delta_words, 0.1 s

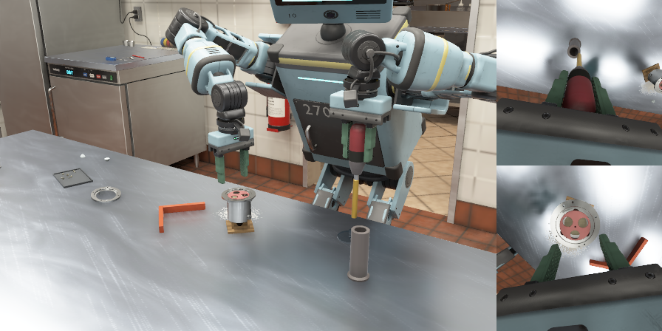R -55 485 1262, 0 100 2, -79 1 -61, 62. L 212 347 1005, -1 100 1, -79 -1 61, 36. Base. Camera 630, -1 34 94, 100 3 0

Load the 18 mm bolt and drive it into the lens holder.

R left 1 away 1 tipaway 0 L left 1 up 1 away 1 tipaway 0 close 10 B500481500
